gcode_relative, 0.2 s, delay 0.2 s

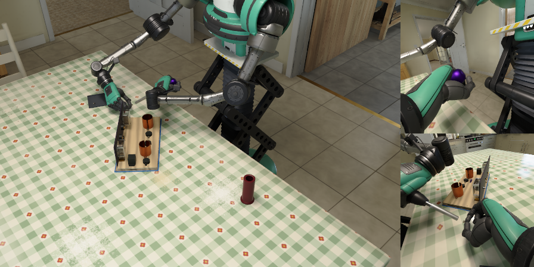R 434 -161 26, -58 34 -74, 50 86 0, 0, tips 17 38 106, 19 51 108, 6 44 68, -10 41 60, -22 40 55. L 242 -87 88, -69 -18 -70, 30 81 -50, 0, tips 35 -64 103, 20 -37 69, 5 -36 69, -9 -31 64, -22 -30 62. Base. Camera 989 1219 1069, -43 -64 -63, -83 56 -1

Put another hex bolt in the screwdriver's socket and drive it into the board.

T1 G91 G1 X0.0 Y0.0 Z0.0 A0.0 B0.0 C0.0 S0.3
T2 G91 G1 X0.2 Y-0.3 Z-0.7 A0.0 B-0.5 C-0.1 S0.0
